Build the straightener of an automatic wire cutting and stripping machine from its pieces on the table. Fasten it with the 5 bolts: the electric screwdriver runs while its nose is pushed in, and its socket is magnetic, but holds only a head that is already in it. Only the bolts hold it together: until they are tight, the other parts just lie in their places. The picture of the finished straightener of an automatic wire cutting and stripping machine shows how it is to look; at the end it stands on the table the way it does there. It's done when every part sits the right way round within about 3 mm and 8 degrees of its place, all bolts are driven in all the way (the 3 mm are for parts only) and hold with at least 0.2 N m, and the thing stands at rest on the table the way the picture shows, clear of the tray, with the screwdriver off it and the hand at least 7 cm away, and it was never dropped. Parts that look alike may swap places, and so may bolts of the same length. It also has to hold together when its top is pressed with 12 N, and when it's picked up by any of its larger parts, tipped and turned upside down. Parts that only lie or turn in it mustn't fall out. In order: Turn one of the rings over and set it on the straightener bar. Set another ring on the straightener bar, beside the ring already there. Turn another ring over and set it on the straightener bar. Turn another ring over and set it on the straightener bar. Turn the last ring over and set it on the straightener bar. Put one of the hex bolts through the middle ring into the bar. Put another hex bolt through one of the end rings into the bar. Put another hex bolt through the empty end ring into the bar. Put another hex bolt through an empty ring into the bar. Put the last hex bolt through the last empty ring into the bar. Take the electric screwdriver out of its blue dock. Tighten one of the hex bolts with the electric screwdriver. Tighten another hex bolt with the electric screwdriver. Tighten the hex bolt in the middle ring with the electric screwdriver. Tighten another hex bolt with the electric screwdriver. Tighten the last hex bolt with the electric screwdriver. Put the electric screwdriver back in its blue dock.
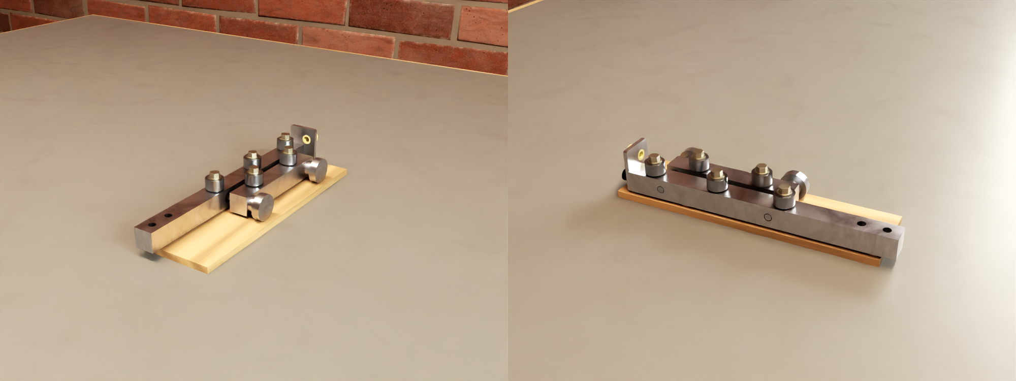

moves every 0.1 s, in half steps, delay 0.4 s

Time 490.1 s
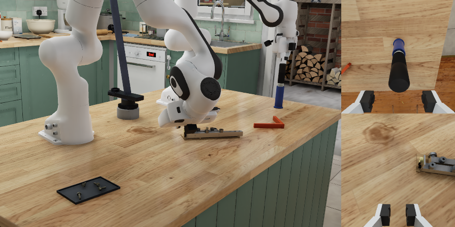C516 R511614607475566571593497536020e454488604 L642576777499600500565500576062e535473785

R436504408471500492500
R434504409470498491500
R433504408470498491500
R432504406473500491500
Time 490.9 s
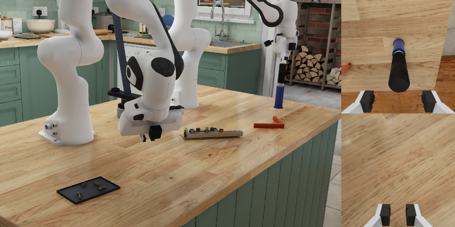C516 R483615569486591539593498538020e437479607 L642576777500600500565500576062e535473785

R435510406471500489500
R433512405470500491500
R432518406471500492500
R433522411473500491500
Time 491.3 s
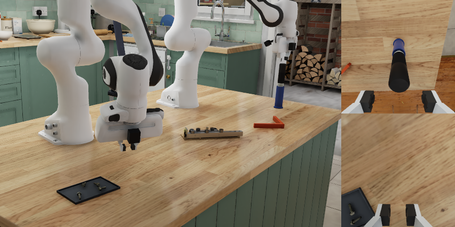C516 R467617548494598519592499538020e432478604 L642576777500600500565500576062e535473785

R436524415473500491500
R441526422475500491500
R455530439482500494500
R467532457489500496500
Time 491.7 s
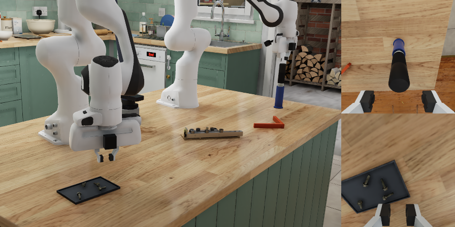C516 R455619531500600502592499539020e431480599 L642576777500600500565500576062e535473785

R483526475
R490520487
R499510496
hold
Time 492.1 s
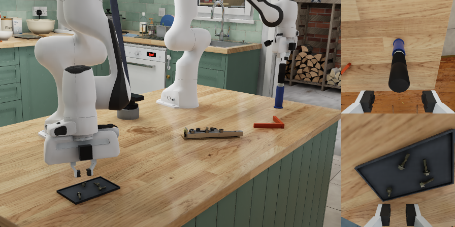C516 R443624515506599486592500539020e428485587 L642576777499600500565500576062e535473785

hold
hold
hold
hold
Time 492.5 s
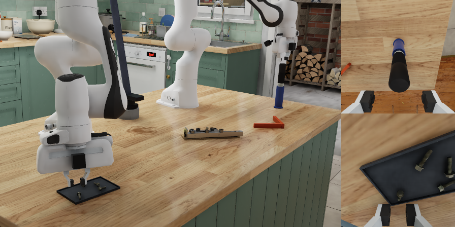C516 R440628512507598484592500539020e427489582 L642576777499600500565500576062e535473784

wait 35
R502502499500502500500
R504508499498506501500
R504512499498508501500
R503516500500512500500
R502518499500510500500
R503518500500506500500
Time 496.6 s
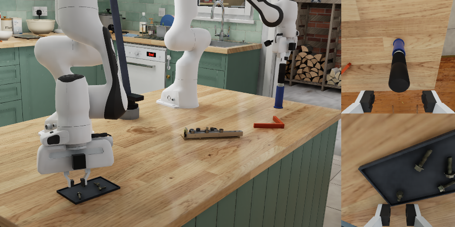C516 R441629512507598483593500538020e428489581 L642576777500600500565500576062e535473785

R500516500
R498514501
R498510501
R500506500
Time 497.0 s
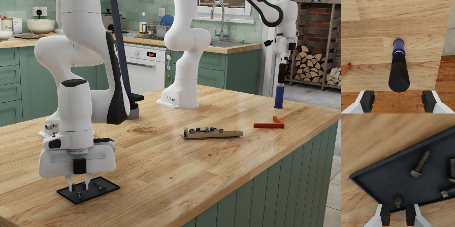C516 R441632512505598483595500532020e429491580 L642576777500600500565500576062e535473785

hold
hold
R500500500500500500480
hold
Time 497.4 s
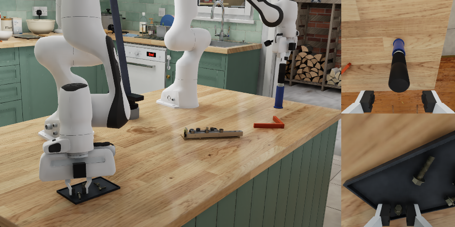C516 R441635512505598483595500531020e429493577 L642576777499600500565500576062e535473785

hold
hold
hold
hold
hold
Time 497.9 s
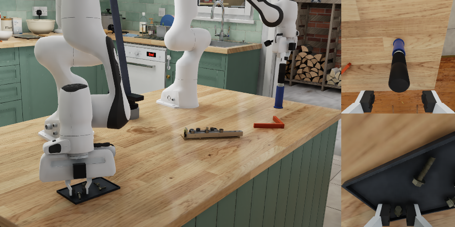C516 R441635512505598483595500531011e430493577 L642576777500600500565500576062e535473785

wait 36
R500498500
R500490500
R500480500
R504470502
R509466505
R527464512504500502500
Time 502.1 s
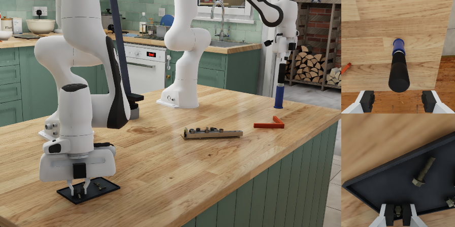C516 R441634512505598483595500531011e429493578 L642576777500600500565500576062e535473785

R544464521510502503500
R565464535514502505500
R577468546518504506500 L500500500
R587474556522504508500
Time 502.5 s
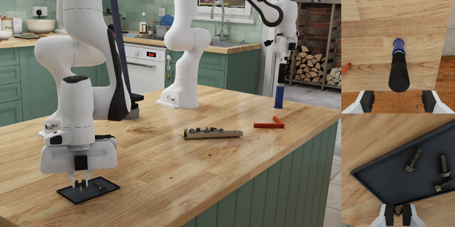C516 R444628513505599484595500531011e431488584 L642576777500600500565500576062e535473785

R592478563523504507500
R593480567522504506500
R590484567524504504500
R586484567524504504500
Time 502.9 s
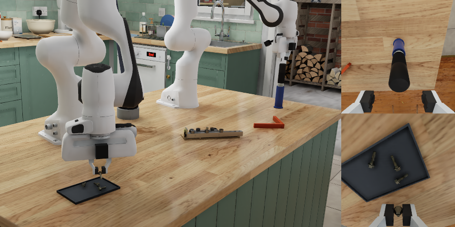C516 R457622521502600493596500528011e436484592 L642576777500600500565500576062e535473785

R585486570524504504500
R587486572524504504500
R586490575524504504500
R584490579524504504500
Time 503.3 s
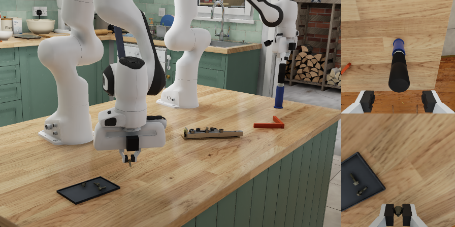C516 R475618534497600510597500525011e440482600 L642576777500600500565500576062e535473785

R584492582524504504500
R581492581524506504500
R580494582525506503500
R577492585524506502500
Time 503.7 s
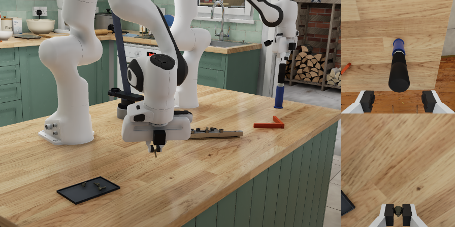C516 R495615552494596527598500521011e445483603 L642576777499600500565500576062e535473785

R572492589524504502500
R570492590524504502500
R569492591524506502500
R567494589524506502500
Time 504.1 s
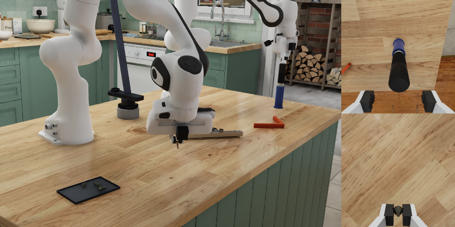C516 R510613567492591541598501518011e449484604 L642576777499600500565500576062e535473784

R565496586524506502500
R559500588524506502500
R557500595526506500500
R554500598526506500500
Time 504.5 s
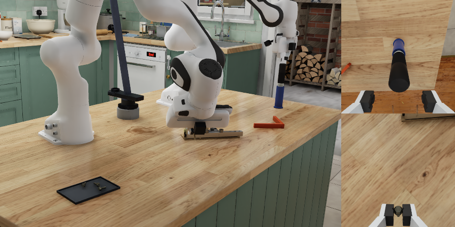C516 R526611588492582557599501514011e456488606 L642576777499600500565500576062e535473785

R554500598523506500500
R550502600523506500500
R550506600524506499500
R547510595523506500500
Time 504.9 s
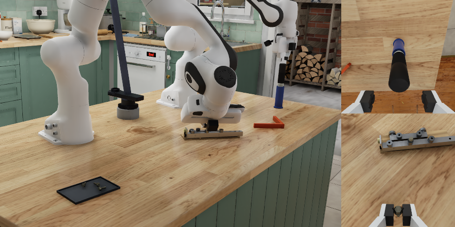C516 R538611608492571570599501510011e462492606 L642576777499600500565500576062e535473785

R542514589520506500500
R532518574514504499500
R522522554509504498500
R513520530
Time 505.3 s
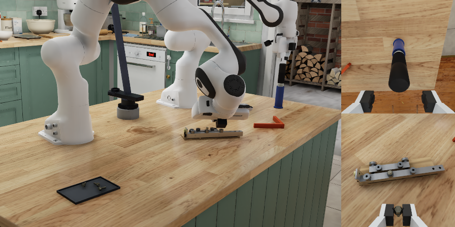C516 R547612626494560580600500507011e466496607 L642576777499600500565500576062e535473784

R505516513
R504510502
hold
hold
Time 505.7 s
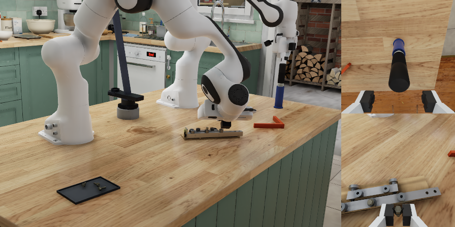C516 R552616641496553585600500505011e472502608 L642576777500600500565500576062e535473784

hold
hold
hold
hold
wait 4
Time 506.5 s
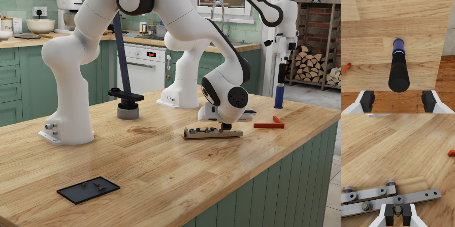C516 R553617641496553585600499504011e473503608 L642576777500600500565500576062e535473785

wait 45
R500500503
R500500513
R500502523
R499506528
R501510527
R502510519
R501510507
R500512497
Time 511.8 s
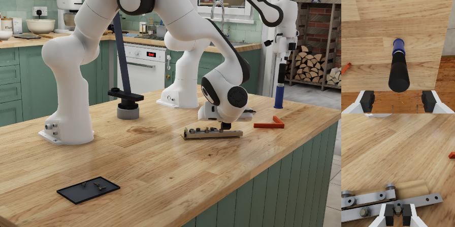C516 R553618645497553585600499504011e474503609 L642576777500600500565500576062e535473785

R499512498
R500510500
R500508500
R498506501
